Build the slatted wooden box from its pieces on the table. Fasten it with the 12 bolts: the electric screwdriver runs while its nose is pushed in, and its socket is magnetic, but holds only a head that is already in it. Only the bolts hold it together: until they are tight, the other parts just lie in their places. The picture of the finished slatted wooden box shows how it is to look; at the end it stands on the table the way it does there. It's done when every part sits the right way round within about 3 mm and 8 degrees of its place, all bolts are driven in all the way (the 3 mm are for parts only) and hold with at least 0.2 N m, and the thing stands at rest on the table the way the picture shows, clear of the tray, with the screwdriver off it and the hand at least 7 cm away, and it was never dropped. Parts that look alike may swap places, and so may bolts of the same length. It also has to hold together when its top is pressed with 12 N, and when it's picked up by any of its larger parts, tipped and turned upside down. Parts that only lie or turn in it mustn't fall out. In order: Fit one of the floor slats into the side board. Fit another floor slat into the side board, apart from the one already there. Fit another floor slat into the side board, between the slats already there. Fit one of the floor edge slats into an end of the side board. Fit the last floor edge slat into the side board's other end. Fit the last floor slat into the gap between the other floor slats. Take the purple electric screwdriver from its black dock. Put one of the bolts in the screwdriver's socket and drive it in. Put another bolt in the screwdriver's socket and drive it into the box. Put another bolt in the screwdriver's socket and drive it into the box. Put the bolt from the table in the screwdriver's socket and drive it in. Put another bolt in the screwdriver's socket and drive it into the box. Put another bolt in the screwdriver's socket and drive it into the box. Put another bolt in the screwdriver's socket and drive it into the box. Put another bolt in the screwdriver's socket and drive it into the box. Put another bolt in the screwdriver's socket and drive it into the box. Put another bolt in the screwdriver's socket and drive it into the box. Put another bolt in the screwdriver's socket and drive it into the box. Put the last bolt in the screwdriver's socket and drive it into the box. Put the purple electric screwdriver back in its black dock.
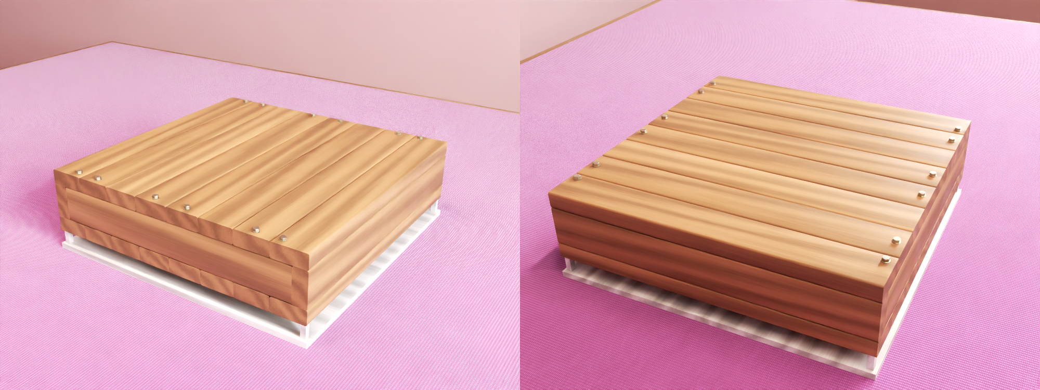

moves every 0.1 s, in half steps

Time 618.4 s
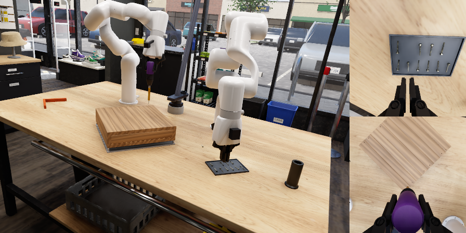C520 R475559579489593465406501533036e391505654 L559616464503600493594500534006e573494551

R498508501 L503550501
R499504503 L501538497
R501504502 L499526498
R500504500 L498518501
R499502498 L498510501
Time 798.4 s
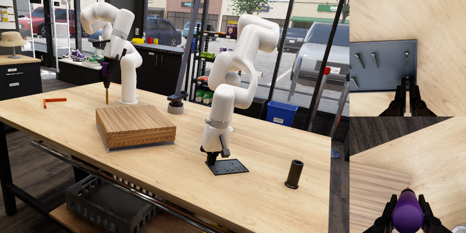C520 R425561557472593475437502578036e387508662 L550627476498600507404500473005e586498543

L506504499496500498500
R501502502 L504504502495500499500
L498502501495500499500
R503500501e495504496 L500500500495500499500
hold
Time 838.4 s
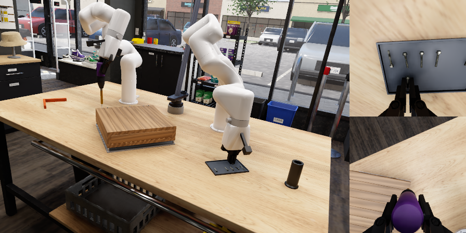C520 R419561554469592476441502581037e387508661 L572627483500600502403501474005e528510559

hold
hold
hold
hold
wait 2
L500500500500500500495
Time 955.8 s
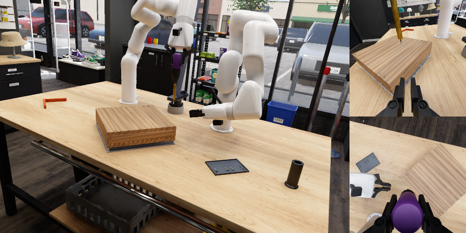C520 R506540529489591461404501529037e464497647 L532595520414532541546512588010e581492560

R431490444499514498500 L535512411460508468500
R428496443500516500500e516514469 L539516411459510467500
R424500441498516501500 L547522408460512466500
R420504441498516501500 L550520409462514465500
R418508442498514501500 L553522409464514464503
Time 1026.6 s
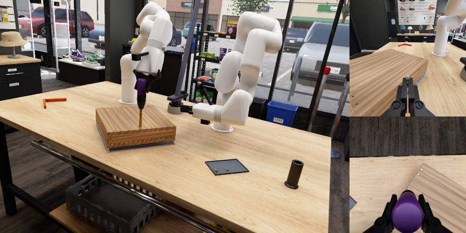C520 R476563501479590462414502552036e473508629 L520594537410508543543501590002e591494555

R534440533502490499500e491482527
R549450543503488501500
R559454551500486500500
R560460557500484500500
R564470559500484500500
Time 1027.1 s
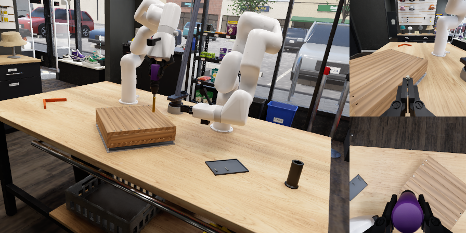C520 R488550512484590460409502542036e469502639 L520594537410508543543501590002e591494555

R570476561500484500500e487482541
R572478564500484500500
R573480570501482502500
R567480564501484502500
R566484558500486500500e490492525
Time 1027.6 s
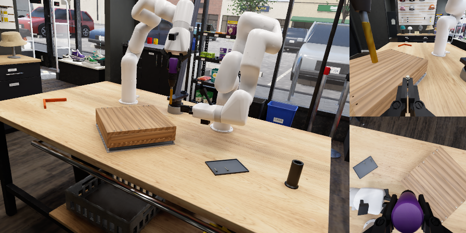C520 R506545529490590458404502528036e463497649 L520594537410508543543501590002e591494555

R560486548500488500500
R547492539500490500500
R530494526500492500500
R520494518
R511498510
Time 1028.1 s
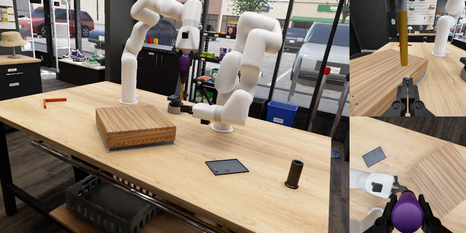C520 R516543538493590457402502520036e462496652 L520594537410508543543501590002e591494555

hold
hold
R500498500
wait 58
R500502500
R500508500
R500516500
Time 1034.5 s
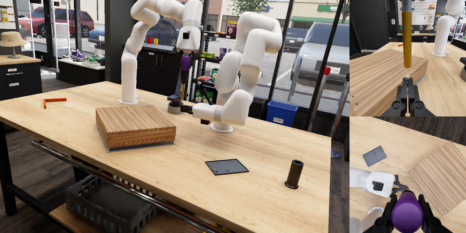C520 R517544538493590457402502520036e462496652 L520594537410508543543501590002e591494555

R500520500
R503518501
R503512501
R503508501
R499508498
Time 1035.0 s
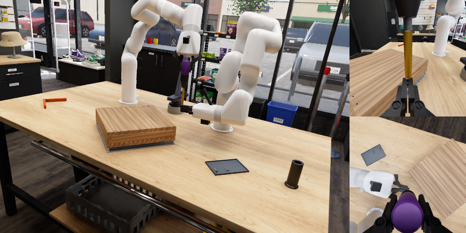C520 R518548539493590457402502520036e462496652 L520594537410508543543501590002e591494555

R497508499
R497508502
R498508501
R498510501
hold
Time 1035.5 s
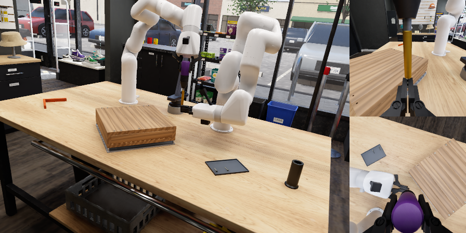C520 R518549538494590457402502520036e462496652 L520595537410509543543501590002e590494555

R500510500
hold
R500510500
R501510502
R504512502
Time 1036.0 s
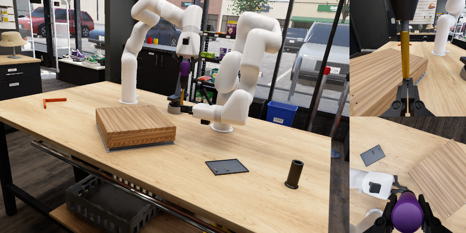C520 R517549538493590457402501520036e462496652 L520595537410509543543501590002e590494555

hold
R498512501 L498496501
R498508504
R499504503
R498500501
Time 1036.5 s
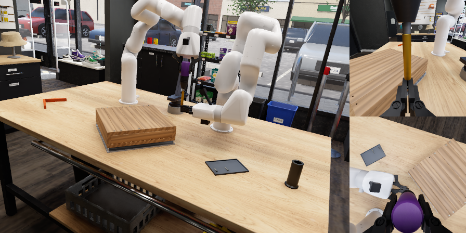C520 R518549538493590457402502520036e462496652 L520594537410509544544501590002e590494555

R500498500
R500498500
hold
R500500500
hold
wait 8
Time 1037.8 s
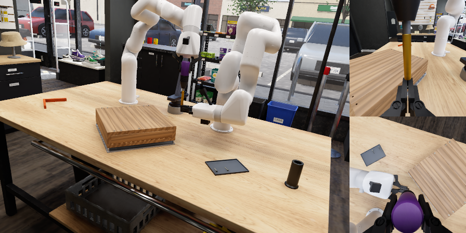C520 R518549538493590457402502520036e462496652 L520594537410508543543501590002e590494555

hold
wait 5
L500500500502500499514
L500500500502500499504
L500500500500500500500
hold
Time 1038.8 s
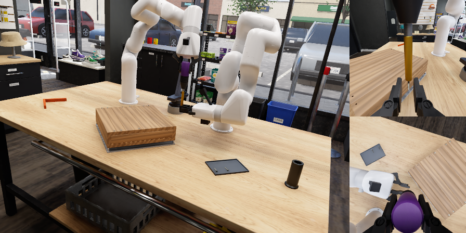C520 R518549539493590457402502520036e462496652 L520594537410509543543500590020e590494555

hold
hold
L502500499500500500497
R500494500 L505500497
R497490499 L510498494
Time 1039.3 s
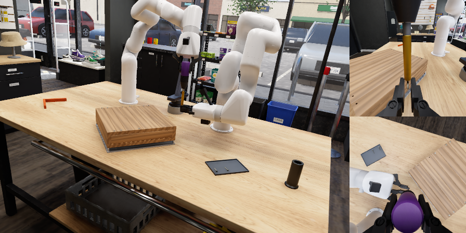C520 R518549538494590457402502520036e462496652 L521594537410508543544500590010e590494555

R489484493502502499500 L520498490496500500500
R479476485503504501500e511506495 L528498485491500501500
R469474472500508500500 L534498482482502501504
R465474462500510500500 L537500480472506503500
R451482450500512500500 L537502475460508503500
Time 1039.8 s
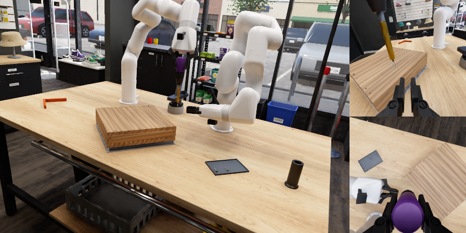C520 R511544531491591459403502526036e464497650 L529594532411514543545516588009e588493557

R443490445500512500500 L534502475452510506500
R442500444498514501500 L529504475446514507500
R442506439498514501500e525518468 L531508470440514506500
R440512440498514501500 L526510470439518507500
R441514442497514499500 L522510468439520507500
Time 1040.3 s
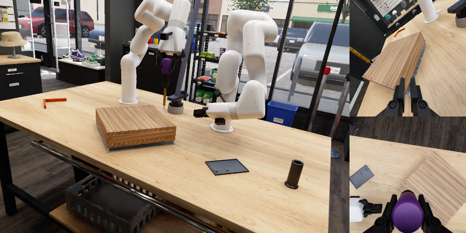C520 R497545518486590460407501536036e469501642 L536595526415530543552554566009e580491561

R442522444497514499500 L520510467440522506500
R449532447498512501500 L519510462442524505500
R459538455498510501500e518524468 L520510467445526505500
R467536464498510501500 L520512467444528504500
R473532474498508501500 L518512468445530503500
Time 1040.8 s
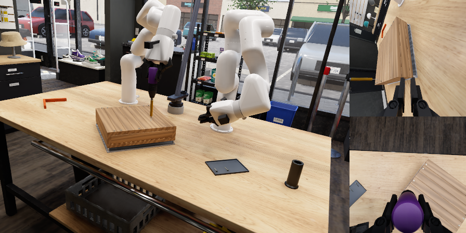C520 R484554504481590461412501547036e473506632 L541598516423550540558581511009e575491563

R481528484500506500500 L519512465444532504500
R491520494 L519512470447534504500
R497508499 L519512470448536503500
L517510466450538502500e483500503
L517510466452538501500
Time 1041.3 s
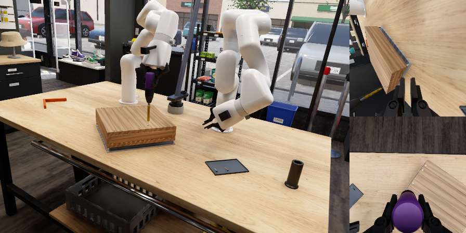C520 R482558503480590461413501548036e474508631 L546601509432564537551577461009e573491564

L517512466453540500500
L518512468453542500500
L517512466455544499500
L518514464455546499500
L516514465458548497500
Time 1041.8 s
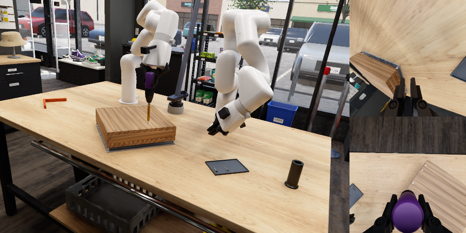C520 R482558503480590461413501548036e474507631 L551605499446579531522548415009e573491564

L516512465460550496500
L516510460460552496500
L517512462463552497500
L514512461466552495500
L516512465468552494503
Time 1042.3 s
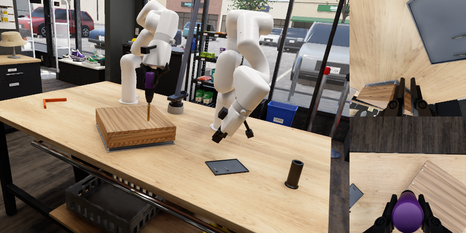C520 R482558503480590461413501548036e474507631 L555608489462589525479518404009e577491561

L516510465470554493503
L518510464470556493503
L516512465473558491503
L515514467476558491495e529506482
L515510467478558490500
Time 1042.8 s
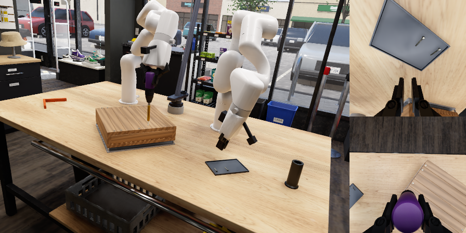C520 R482558503480590461413501548036e474507631 L559611480479596517434499425013e583492557

L516508465479558489500
L516508465481556488504
L519510470486552488500
L513508476488544488500
L510506478490536492500
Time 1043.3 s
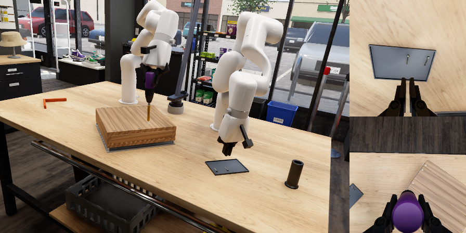C520 R482558503480590461413501548036e474507631 L563613472495599509407499463006e588494552

L508504486494526494500
L504502491495516496500
L500500496498508497500
L502500499499502498500
hold
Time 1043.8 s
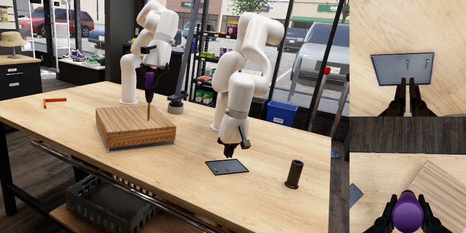C520 R482558503480590461413501548036e474507631 L564614470498600507404500473006e589495551

R500498500
hold
hold
hold
hold
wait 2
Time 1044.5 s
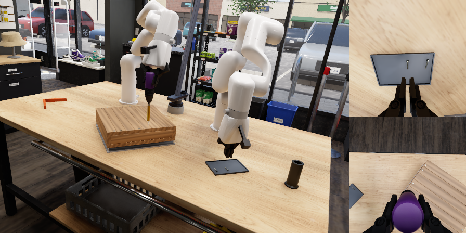C520 R482558503480590461413501548036e474508631 L564614470498600507404500473006e589495551

hold
hold
hold
hold
hold
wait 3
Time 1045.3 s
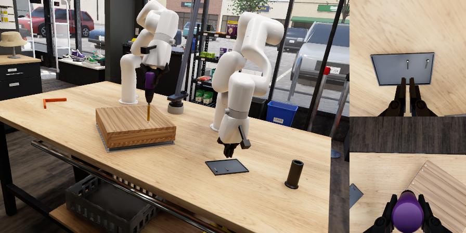C520 R482558503480590461413501548036e474507631 L564614470498600507404500473006e589495551

hold
hold
hold
hold
hold
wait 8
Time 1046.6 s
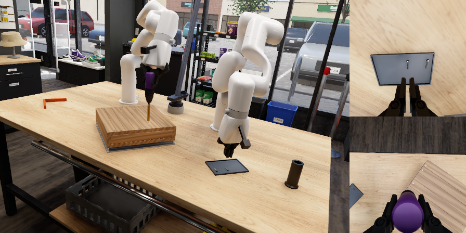C520 R482558503480590461413501548036e474507631 L564614470498600507404500473006e589495551

hold
hold
hold
hold
hold
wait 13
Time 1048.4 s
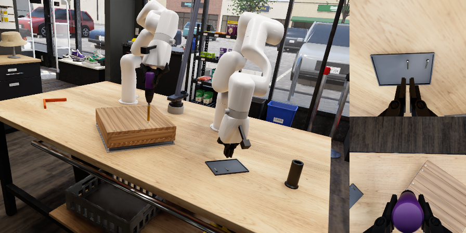C520 R482558503480590461413501548036e474507631 L564614470498600507404500473006e589495551

hold
hold
hold
hold
hold
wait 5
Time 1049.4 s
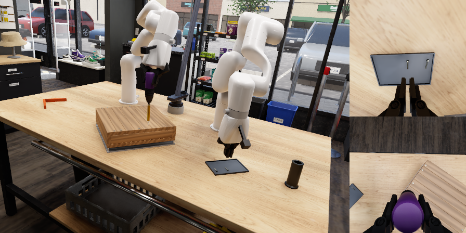C520 R482558503480590461413501548036e474507631 L564614470498600507404500473006e589495551

hold
hold
hold
hold
hold
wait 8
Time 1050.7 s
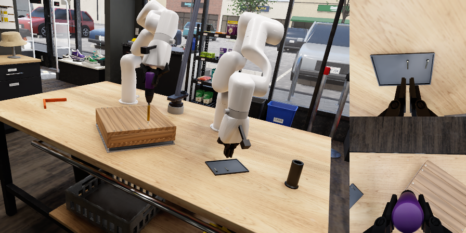C520 R482558503480590461413501548036e474507631 L564614470498600507404500473006e589495551

hold
hold
hold
hold
hold
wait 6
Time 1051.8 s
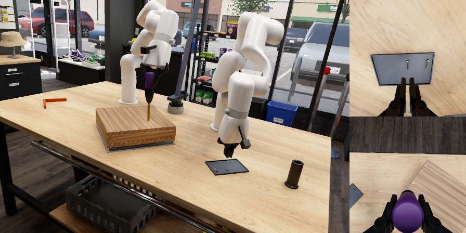C520 R482558503480590461413501548036e474507631 L564614470498600507404500473006e589495551

hold
hold
hold
hold
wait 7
L500502500
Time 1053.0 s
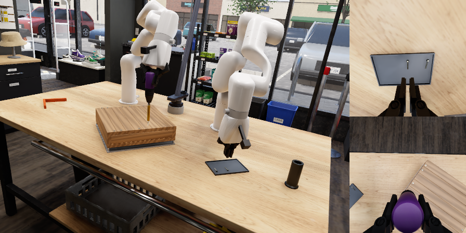C520 R482558503480590461413501548036e474507631 L564614470498600507404500473006e589495551

R500502500 L500512500
R498506501 L500524500
R498510501 L500540500500498500500
R500508500 L500548500
R502506499 L500546500
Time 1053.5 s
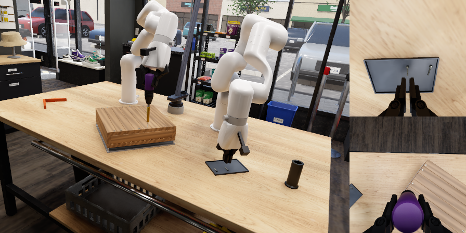C520 R482560503480590461413501548036e474507631 L564620470498600507404500472006e593498546

R503506501 L499534498
R500504500 L499520498
R498502501 L500512500
R497502499 L499506498
R497502499 L502504496
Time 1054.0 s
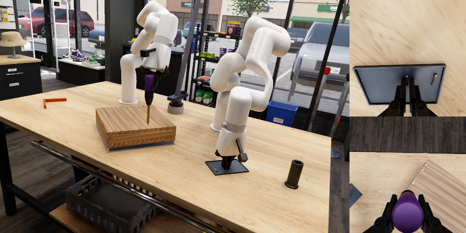C520 R482561503480590461413502548036e474508631 L564627470498600507404500472006e595500542

R496502498 L503502493
L502502496
R497504499 L502502499495500499500
L502500499492500498500
R501506502 L501502502493500497500
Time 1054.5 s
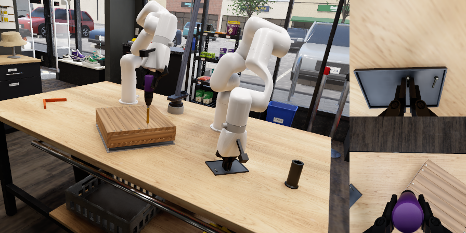C520 R482561503481590461413502548036e474508631 L564627469499600504404500472006e595500542

R504506502 L501502502
L499502503497500499500
R501506502
R501506502
hold
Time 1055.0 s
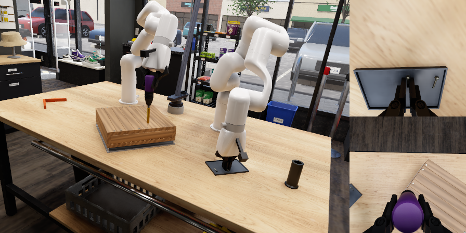C520 R482561503480590461413502548036e474507631 L565627469500600502404500472006e594500543

hold
hold
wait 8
L500500500500500500495
R500502500
R502498499
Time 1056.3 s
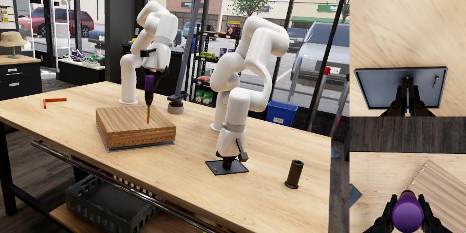C520 R482561503480590461413502548036e474507631 L565627469500600502404500472002e594500543

R500496500
R501494502
R500496500
R500498500
R498500501
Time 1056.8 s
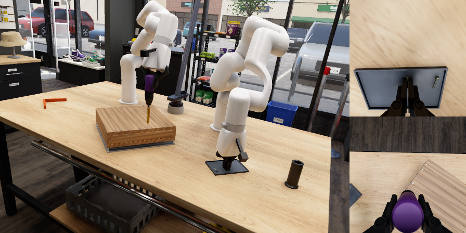C520 R482561503480590461413501548036e474507631 L565627469500600502404500472002e594500543

hold
R499500503
R499498503
R498498504
hold
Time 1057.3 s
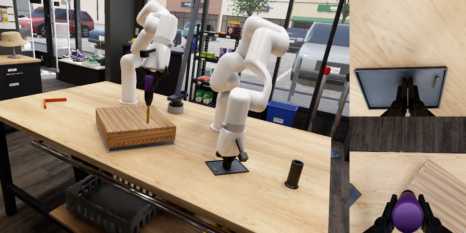C520 R482561504480590461413502548036e473507632 L565627469500600502404500472002e594500543

R498498501
R500500500
R501500497
R502502496
hold
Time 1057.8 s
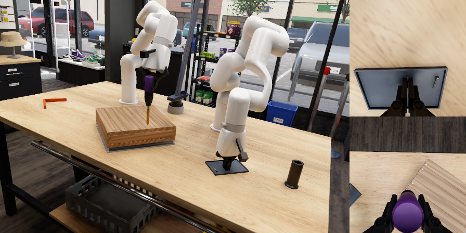C520 R482562504480590461413501548036e474507631 L565627469500600502404500472002e594500543

hold
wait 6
R500498500
hold
hold
hold
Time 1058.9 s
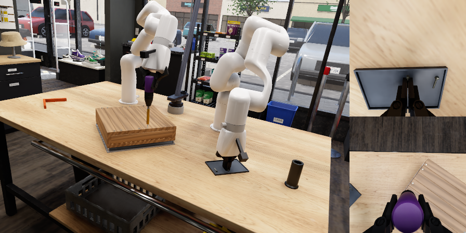C520 R482562503480590461413501548036e474507631 L565627469500600502404500472002e594500543

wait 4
L499498498
R500502500 L499492498
R498508501 L499484498500498500500
R498514501 L497476499501494502500
R500514500e508506502 L497468502503490505500e499490522
